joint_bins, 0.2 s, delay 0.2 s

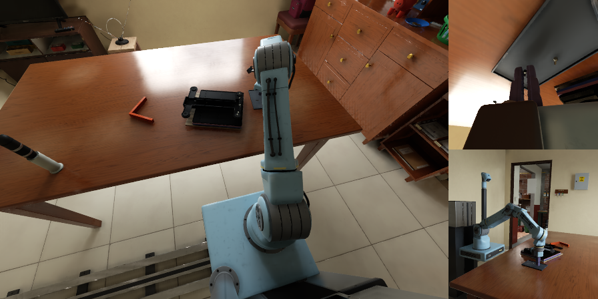R joints 9 56 -18 67 -2 70 86, 678 -202 25, 0 0 -100, -72 69 0, 6. Torso joints 400. Base. Camera 7 168 613, 52 -13 -84, -24 -97 0

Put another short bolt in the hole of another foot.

129 129 129 129 128 126 125 12 128 128 128 128
